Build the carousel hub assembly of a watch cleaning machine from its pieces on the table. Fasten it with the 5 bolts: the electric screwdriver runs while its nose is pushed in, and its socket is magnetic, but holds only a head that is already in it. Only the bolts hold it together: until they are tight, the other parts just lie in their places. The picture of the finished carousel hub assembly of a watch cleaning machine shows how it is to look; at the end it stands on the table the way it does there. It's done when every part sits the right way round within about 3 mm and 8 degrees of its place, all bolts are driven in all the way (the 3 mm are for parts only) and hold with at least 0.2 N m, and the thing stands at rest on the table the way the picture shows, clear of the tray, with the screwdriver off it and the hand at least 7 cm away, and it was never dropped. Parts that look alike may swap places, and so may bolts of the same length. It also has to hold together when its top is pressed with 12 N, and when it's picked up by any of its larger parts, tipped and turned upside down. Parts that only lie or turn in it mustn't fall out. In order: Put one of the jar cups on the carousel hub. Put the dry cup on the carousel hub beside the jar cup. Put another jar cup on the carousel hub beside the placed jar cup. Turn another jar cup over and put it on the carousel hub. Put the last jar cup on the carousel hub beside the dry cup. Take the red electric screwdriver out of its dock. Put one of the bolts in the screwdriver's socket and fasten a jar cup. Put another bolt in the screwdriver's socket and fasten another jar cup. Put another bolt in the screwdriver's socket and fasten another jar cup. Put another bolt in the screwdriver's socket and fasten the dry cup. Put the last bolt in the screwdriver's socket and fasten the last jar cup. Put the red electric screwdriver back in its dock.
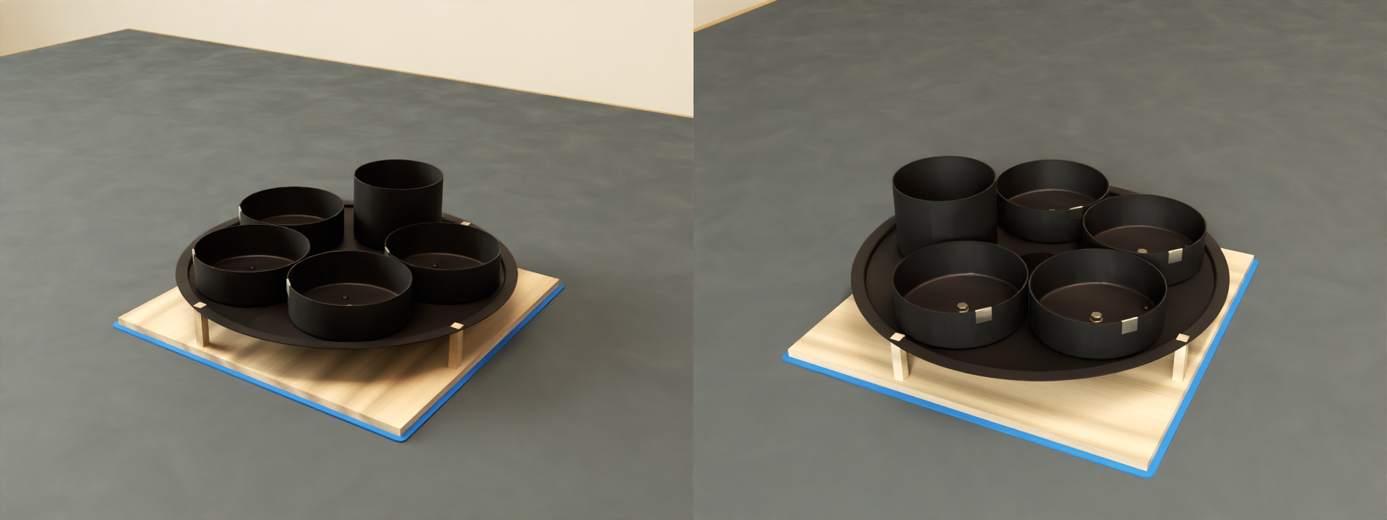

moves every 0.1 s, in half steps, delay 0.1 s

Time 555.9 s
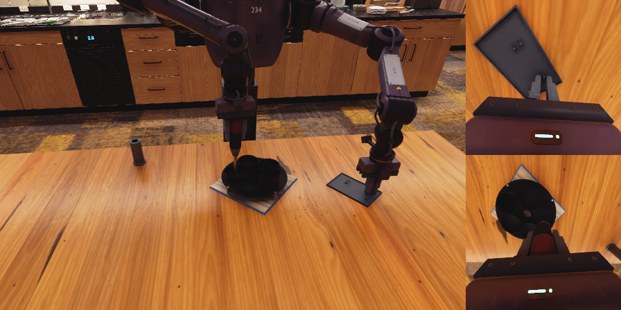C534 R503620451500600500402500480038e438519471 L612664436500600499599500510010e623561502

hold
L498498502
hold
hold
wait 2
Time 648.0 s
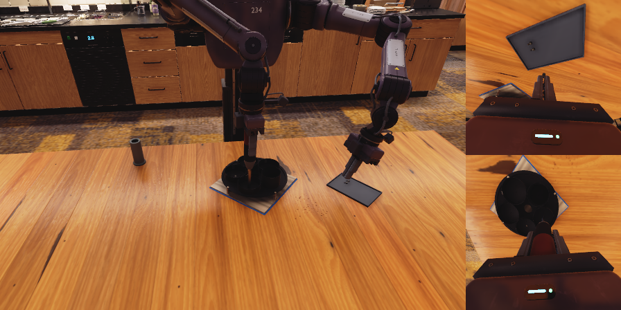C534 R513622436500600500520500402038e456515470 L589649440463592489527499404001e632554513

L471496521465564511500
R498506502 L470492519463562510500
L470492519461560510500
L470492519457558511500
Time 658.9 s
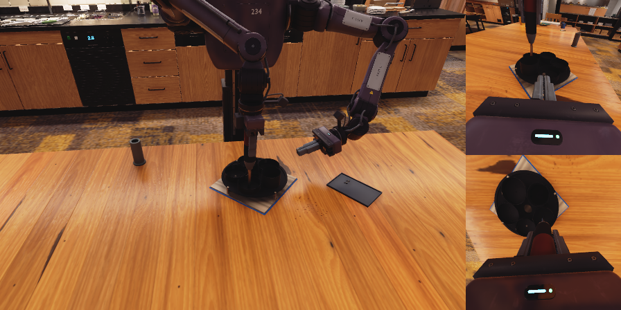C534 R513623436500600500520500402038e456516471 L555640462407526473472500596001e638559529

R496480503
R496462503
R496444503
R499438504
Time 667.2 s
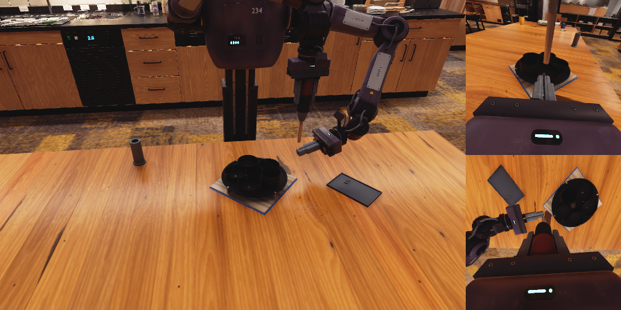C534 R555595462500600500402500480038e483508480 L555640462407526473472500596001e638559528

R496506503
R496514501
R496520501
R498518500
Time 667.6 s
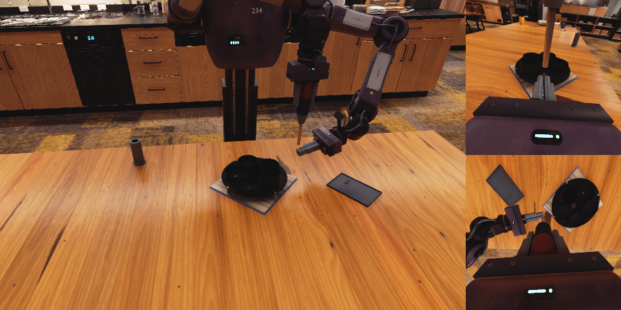C534 R555598462500600500402500480038e483509480 L555640462407526473472500596001e638559528

R498514500
R498506502 L498496502
R496502503500496500500
R496498503500484500500
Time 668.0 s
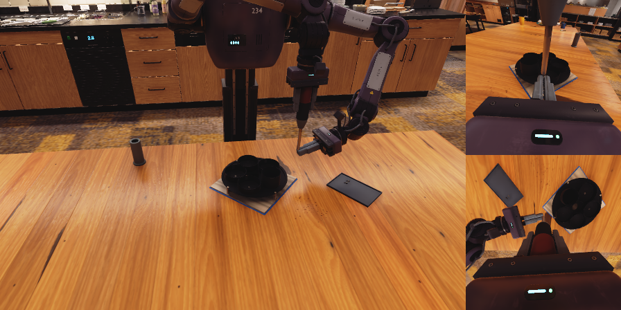C534 R555601462500600500402500479038e483511479 L555640462407526473472500596001e638559528

R496498503500470500500
R498498502500452500500
R498498502500438500500
R496500503500432500500
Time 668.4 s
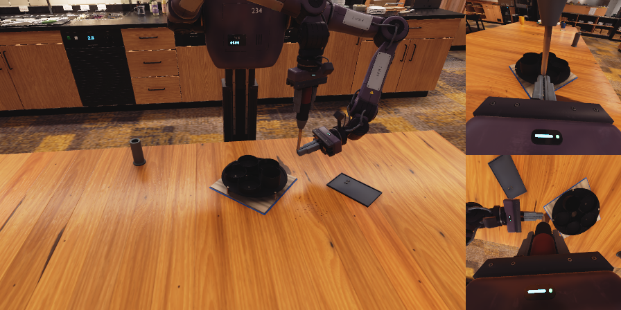C534 R555601461500600500412500452038e484510480 L555640462407526473472500596001e638559528

R496500503500432500500
R496498503500432500500
R496498503500432500500
R498498502500432500500e507494507
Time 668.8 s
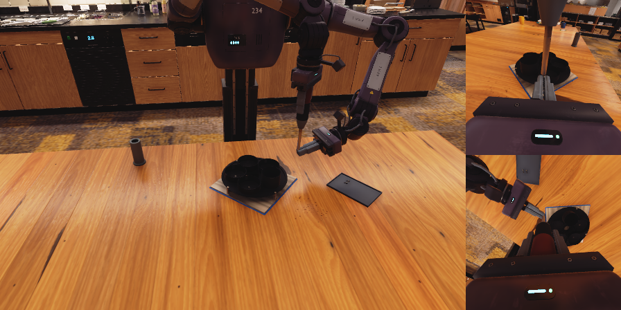C534 R555601462500600500449500414038e484506482 L555640462407526473472500596001e638559528

R498498502500432500500
R498500502500432500500e504502501
R497500505500436498500
R497498505500448498500e504504499
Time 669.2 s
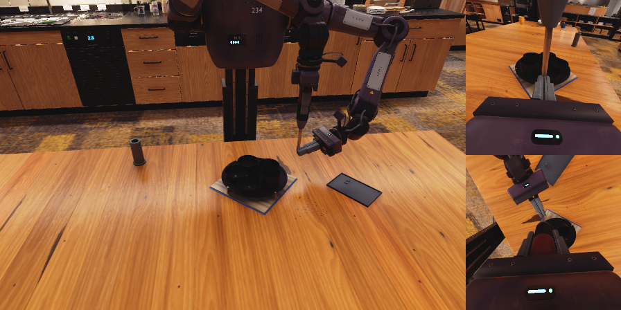C534 R555602462500600500498500400038e485505483 L555640462407526473472500596001e638559528

R496494503500464500500
R498496502500484500500e503508495
hold
R496496503500500500500
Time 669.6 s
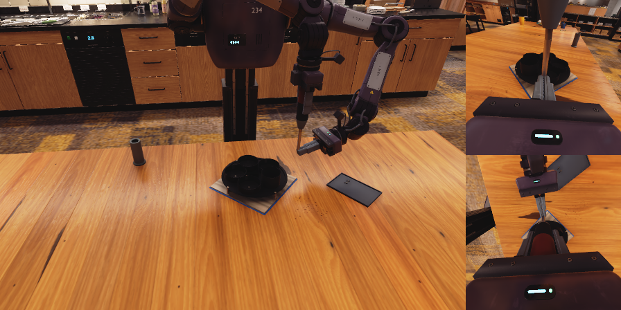C534 R555602462500600500520500402038e485505483 L555640462407526473472500596001e638559528

hold
hold
hold
hold
hold
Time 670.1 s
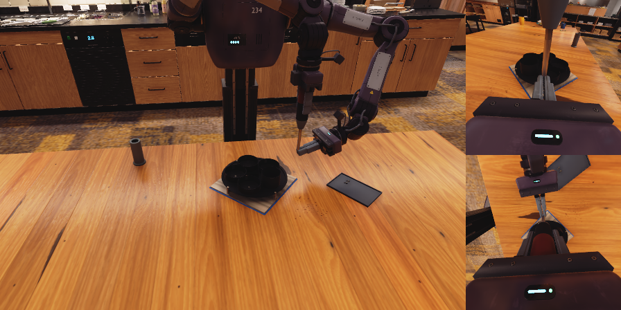C534 R555602462500600500520500402038e485505483 L555640462407526473472500596001e638559528

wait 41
L498500502500500498514
L501500504
L505498505
hold
hold
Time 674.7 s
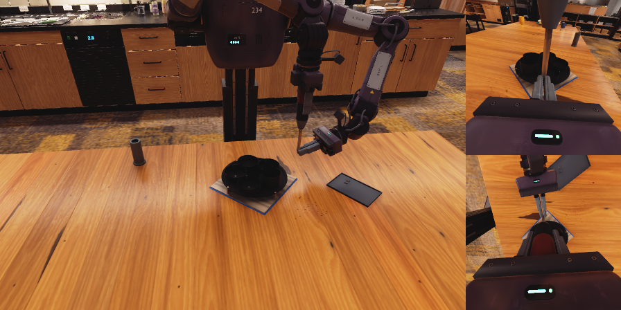C534 R555602462500600500520500402038e484505483 L556640462407527473472500596010e638558529

hold
L498496502
R490492503 L511494504
R481488505 L526492508504500499500
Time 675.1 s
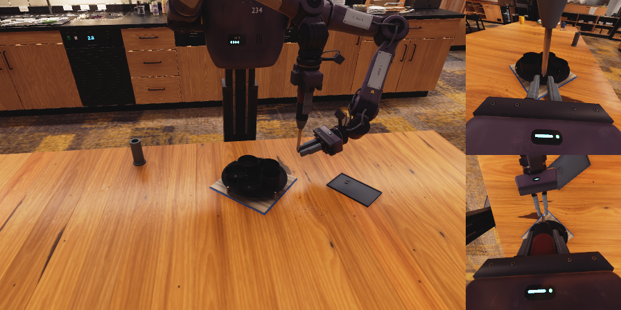C534 R555601462500600500520500402038e485505483 L556640462407527473472500596015e638558529

R457492509 L544490510517496495500
R431498512 L554490508531490491500
R409500514 L545498501544484485500
R397502516 L529504494554480484500
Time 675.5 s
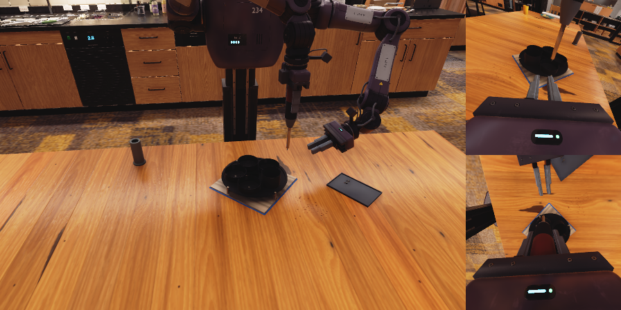C534 R544601463500600500520500402038e476503481 L567639464410535474467485593015e640554535

R397506514 L521508489556476481500
R403508513 L521510489556472481503
R413508513 L523510488554468480500
R427512513 L525510488552466480500
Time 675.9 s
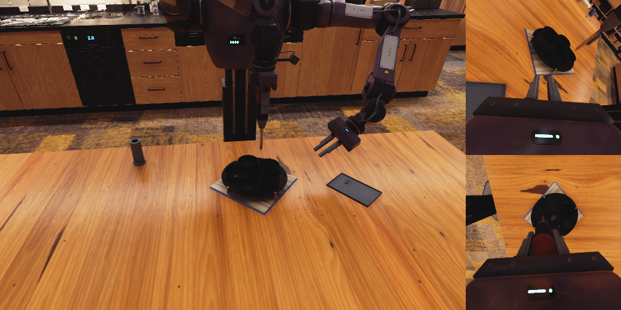C534 R522603466501600500520500402038e456500479 L572641461421557477446454571015e641551537

R455526507e473508498 L523508490550464480500
R478538503 L523510490547462479496
R492544501 L525508488543458477500
R496542501 L525508488541456476500
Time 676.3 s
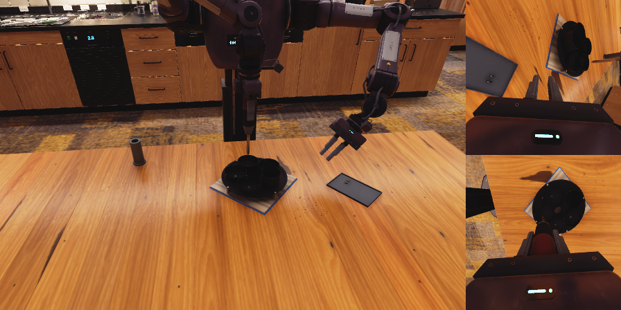C534 R513610467500600500520500402038e448502478 L577643458438576482423445532018e640549534

R496528503 L523506488539454476506
R496512503 L523508490537452476500
L523506488533450475500e485490452
R498498502 L525506488530448473500
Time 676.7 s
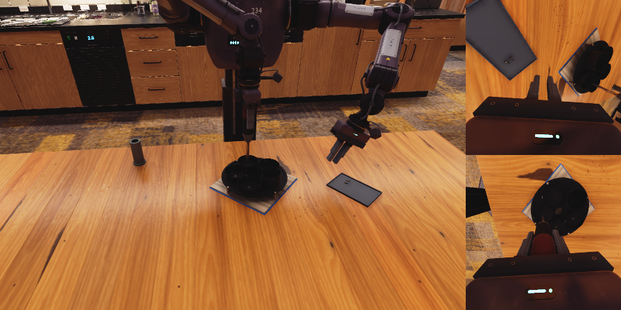C534 R513616467500600500520500402038e450506475 L583646455458590488411457486014e639549527

L527504490528446471500
L525506490524446472500
L525516490520446471500
L523530492516448471500
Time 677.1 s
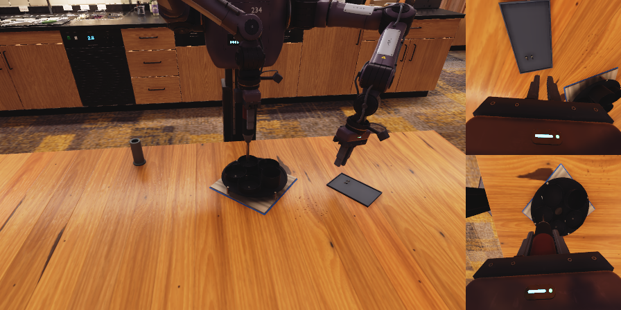C534 R513617467500600500520500402038e450506475 L589647452482598495419482444014e635547517

L519542495511456476500
L514548498507468481500
L508538501502482490500
L502522502499494496500
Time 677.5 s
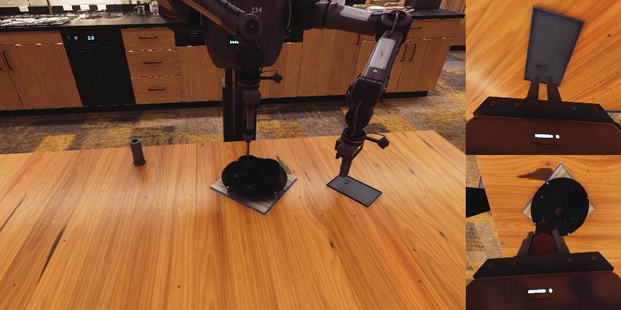C534 R513617467500600500520500402038e450506475 L593657451499600500438499422014e629551507

L500508502
L498502502500500500500
hold
hold
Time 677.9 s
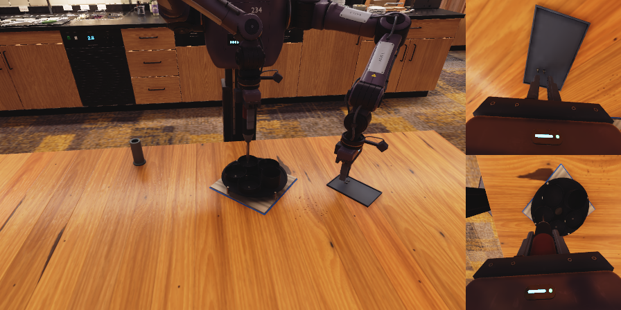C534 R513616467500600500520500402038e450506475 L594660451499600500439500421014e628552506

hold
hold
hold
hold
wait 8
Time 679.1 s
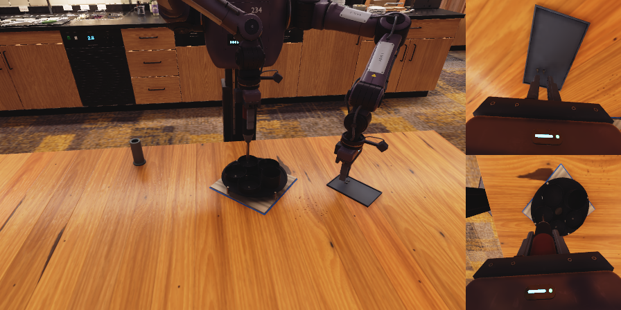C534 R513617467500600500520500402038e450506475 L594659451499600500439500421014e628552506

hold
hold
hold
hold
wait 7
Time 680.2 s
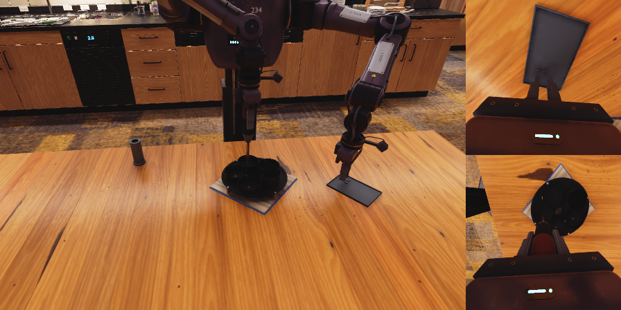C534 R513617467500600500520500402038e450506475 L594659451499600500439500421014e628552506

hold
hold
hold
hold
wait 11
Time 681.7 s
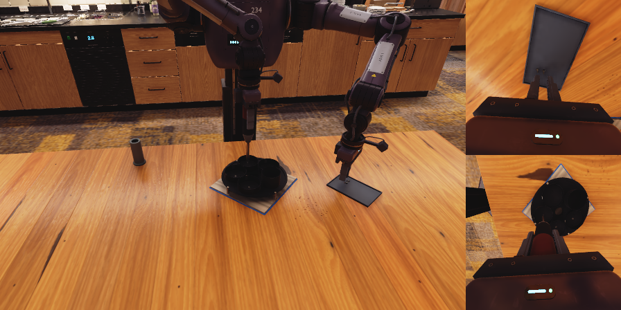C534 R513617467500600500520500402038e450506475 L594659451499600500439500421014e628552506

hold
hold
hold
hold
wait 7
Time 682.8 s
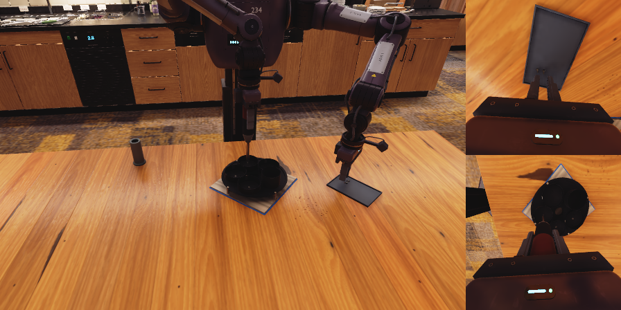C534 R513617467500600500520500402038e450506475 L594659451499600500439500421014e628552506

hold
hold
hold
hold
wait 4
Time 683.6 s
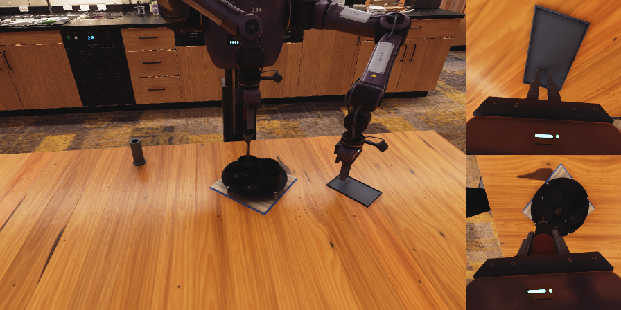C534 R513617467500600500520500402038e450506475 L594659451499600500439500421014e628552506

hold
hold
hold
hold
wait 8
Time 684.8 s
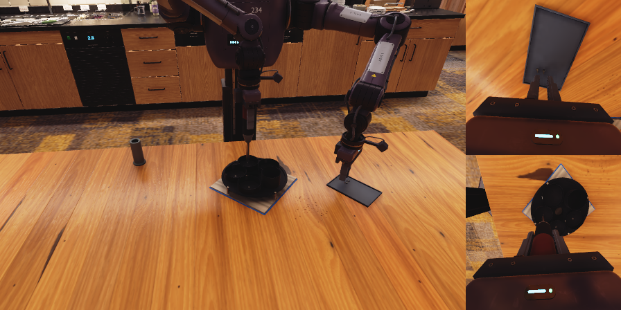C534 R513617467500600500520500402038e450506475 L594659451499600500439500421014e628552506

hold
hold
hold
hold
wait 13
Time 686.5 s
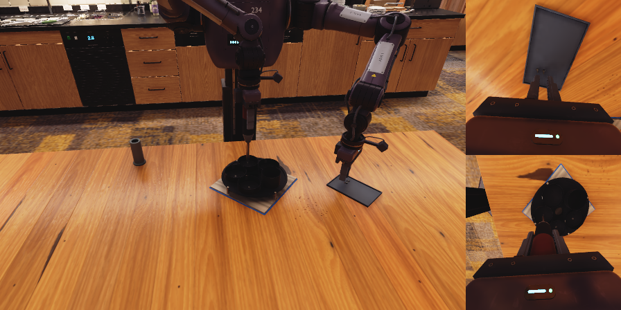C534 R513617467500600500520500402038e450506475 L594659451499600500439500421014e628552506

hold
hold
hold
hold
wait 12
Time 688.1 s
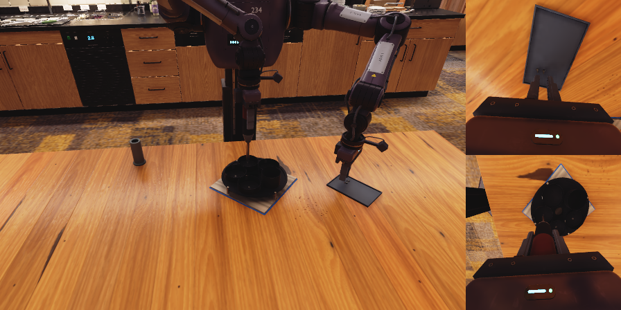C534 R513617467500600500520500402038e450506475 L594659451499600500439500421014e628552506

hold
hold
hold
hold
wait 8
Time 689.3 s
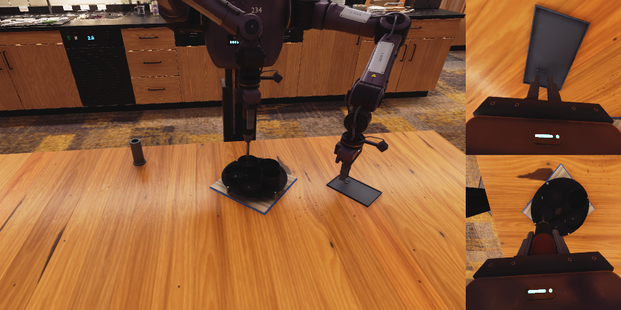C534 R513617467500600500520500402038e450506475 L594659451499600500439500421014e628552506

hold
hold
hold
hold
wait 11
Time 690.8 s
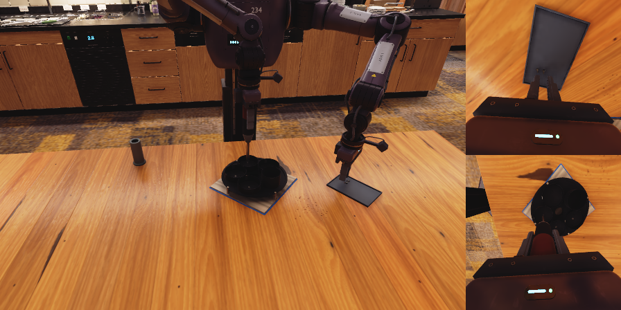C534 R513617467500600500520500402038e450506475 L594659451499600500439500421014e628552506

hold
hold
hold
hold
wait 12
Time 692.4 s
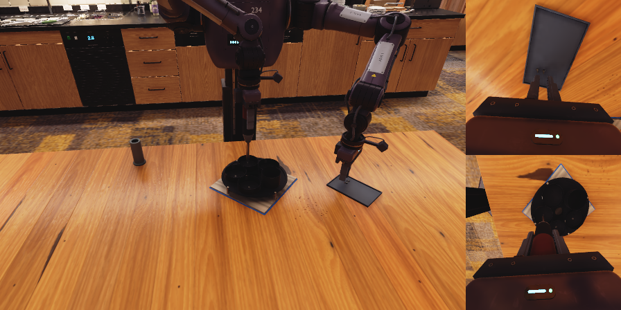C534 R513617467500600500520500402038e450506475 L594659451499600500439500421014e628552506

hold
hold
hold
hold
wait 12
